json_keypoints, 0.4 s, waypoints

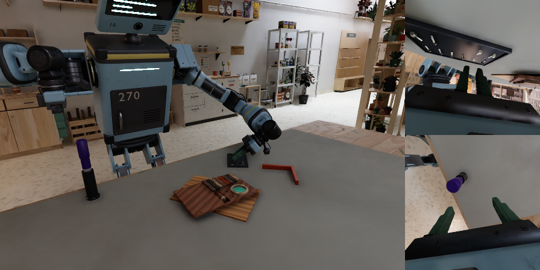R 338 -331 282, 0 0 -100, 100 -7 0, 85. L 402 316 37, -45 -65 -61, 82 -57 1, 16. Base. Camera 1143 -336 472, -80 51 -31, 55 83 -3
{"right": {"points": [338.2, -330.8, 402.1, 285.5, -327.0, 282.2, 390.4, -334.6, 282.0]}, "left": {"points": [455.1, 394.0, 110.8, 416.5, 305.3, 37.5, 386.7, 325.9, 37.3]}, "base": [0.0, 0.0, 0.000]}

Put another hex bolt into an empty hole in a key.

{"right": {"points": [338.2, -330.8, 401.9, 285.4, -327.0, 282.1, 390.3, -334.6, 281.7]}, "left": {"points": [454.3, 397.1, 100.6, 415.2, 308.3, 27.8, 385.4, 328.8, 27.8]}, "base": [0.0, 0.1, 0.000]}
